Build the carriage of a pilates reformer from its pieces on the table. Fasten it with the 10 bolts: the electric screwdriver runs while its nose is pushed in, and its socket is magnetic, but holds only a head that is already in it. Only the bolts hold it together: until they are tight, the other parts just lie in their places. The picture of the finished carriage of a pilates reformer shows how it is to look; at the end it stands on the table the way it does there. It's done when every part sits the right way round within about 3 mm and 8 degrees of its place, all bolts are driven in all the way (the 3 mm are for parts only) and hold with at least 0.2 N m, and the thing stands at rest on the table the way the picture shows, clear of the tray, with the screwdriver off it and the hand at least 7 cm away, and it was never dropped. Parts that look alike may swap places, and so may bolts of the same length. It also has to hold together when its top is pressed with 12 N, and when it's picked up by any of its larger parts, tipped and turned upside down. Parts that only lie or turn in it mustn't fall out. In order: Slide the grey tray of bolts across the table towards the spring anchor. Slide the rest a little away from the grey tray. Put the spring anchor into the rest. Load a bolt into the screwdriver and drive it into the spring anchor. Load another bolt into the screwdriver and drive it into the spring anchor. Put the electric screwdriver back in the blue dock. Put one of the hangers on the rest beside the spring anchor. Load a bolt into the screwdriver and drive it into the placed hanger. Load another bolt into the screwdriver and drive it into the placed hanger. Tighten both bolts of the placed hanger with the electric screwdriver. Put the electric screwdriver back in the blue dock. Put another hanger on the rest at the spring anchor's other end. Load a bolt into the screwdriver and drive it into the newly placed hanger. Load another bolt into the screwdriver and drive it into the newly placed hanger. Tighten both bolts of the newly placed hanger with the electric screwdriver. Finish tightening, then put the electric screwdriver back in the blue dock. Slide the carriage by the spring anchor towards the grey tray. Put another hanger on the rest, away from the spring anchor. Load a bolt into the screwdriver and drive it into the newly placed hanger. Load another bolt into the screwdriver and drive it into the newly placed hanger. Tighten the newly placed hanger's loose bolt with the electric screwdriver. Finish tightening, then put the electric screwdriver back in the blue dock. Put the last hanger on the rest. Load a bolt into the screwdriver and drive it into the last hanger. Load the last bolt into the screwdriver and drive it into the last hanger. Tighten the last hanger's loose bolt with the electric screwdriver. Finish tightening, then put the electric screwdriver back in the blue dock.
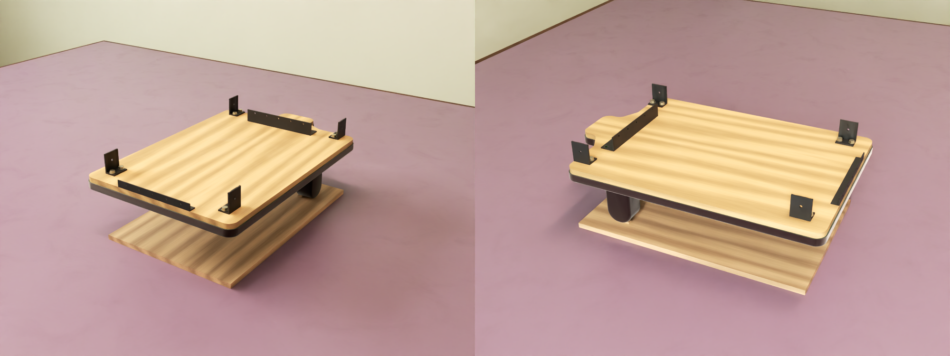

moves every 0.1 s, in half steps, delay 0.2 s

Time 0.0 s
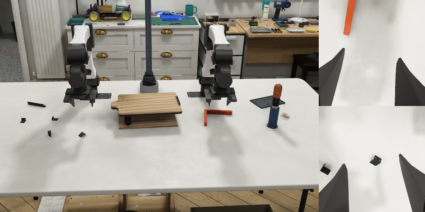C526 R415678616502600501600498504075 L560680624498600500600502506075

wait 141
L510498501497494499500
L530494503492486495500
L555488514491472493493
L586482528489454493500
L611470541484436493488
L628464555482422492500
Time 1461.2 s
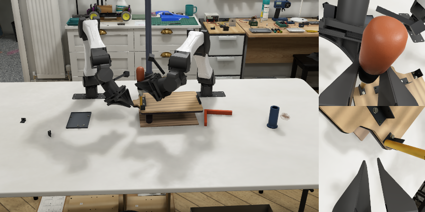C526 R467679623561577480572436473017 L473648622412538527528495596029

hold
hold
hold
hold
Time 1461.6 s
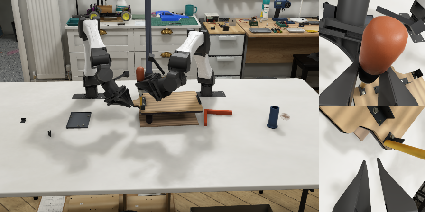C526 R467679623561577480572436473017 L473648622412538527528495596029

hold
hold
L502442511
hold
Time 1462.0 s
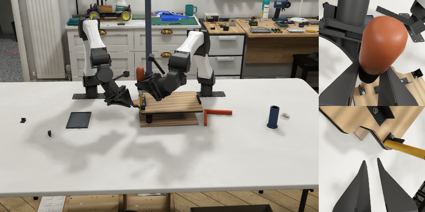C526 R467679623561577480572436473017 L473648622412538527528495596029

hold
hold
hold
hold
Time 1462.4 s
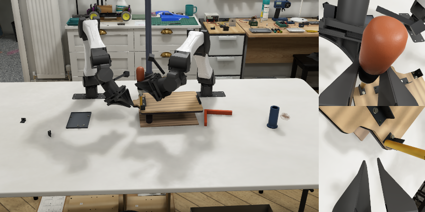C526 R467679623561577480572436473017 L473648622412539527528495596029

hold
L502442511487502513500
hold
hold
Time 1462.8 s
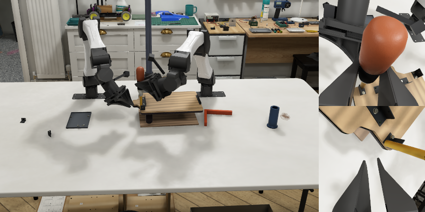C526 R467679623561577480572436473017 L473648622412539527528496596029

hold
hold
hold
hold
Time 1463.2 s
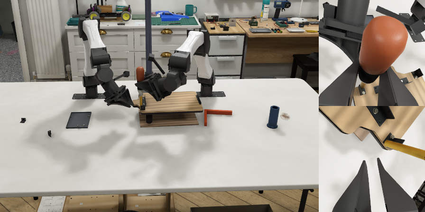C526 R467679623561577480572436473017 L473648622412539527528496596029

hold
hold
R502504487
R507496500494502501500 L501446513488502512500
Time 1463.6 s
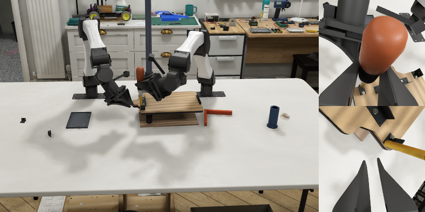C526 R467679623561577480572436473017 L473648622412539527528496596029

R515484514493504500503 L499452517
R530472535490506499500 L499452522487502510500
R546460559489508497496 L501452525486502511500
R560448578485512495500 L499454526483502510500
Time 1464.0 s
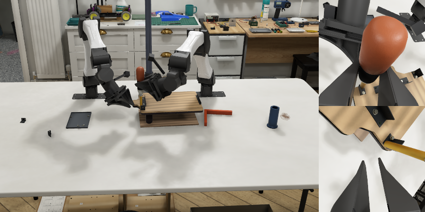C526 R468679624561577480572436473020 L473648622412539527528496596029

R570446586486514492496 L499454526
R569462594489520490500 L498454524485502509500
R567482597496522489497 L499454522486502511500
R559506595501526490500 L501454518487502510500
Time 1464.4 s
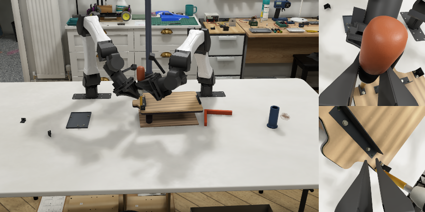C526 R478672640563574476570433477012 L473648624412539526528500596029

R551524586508528493500 L502454515
R541540569511528498500 L503452512
R533552548513526502500
R520548523509524504500
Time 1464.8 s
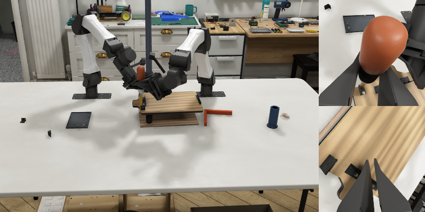C526 R487675657563574477568433472008 L474648624412539525528501596029

R511540507508518505503
R502542503509514507503
R500500500500500500500 L500500500500500500500
hold
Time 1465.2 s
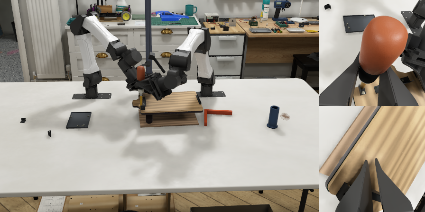C526 R489679661561575476567434465011 L474648624412539525528501596029

hold
hold
hold
hold
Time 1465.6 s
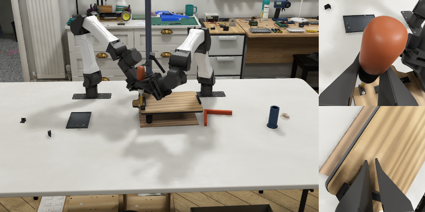C526 R489679661561575476567434465011 L474649624412540525528501596029

hold
hold
hold
hold
